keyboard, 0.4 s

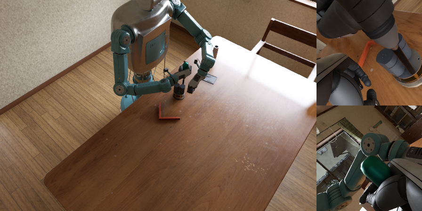R 188 1048 1164, 19 -6 98, 98 -7 -20, 0, tips 11 50 119, 20 36 118, 7 40 75. L 231 1187 1041, 0 100 1, 65 -1 76, 1, tips 17 -35 107, 18 -59 108, 7 -44 74. Base. Camera 2031, 1 79 61, 100 -1 0

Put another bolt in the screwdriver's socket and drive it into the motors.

-
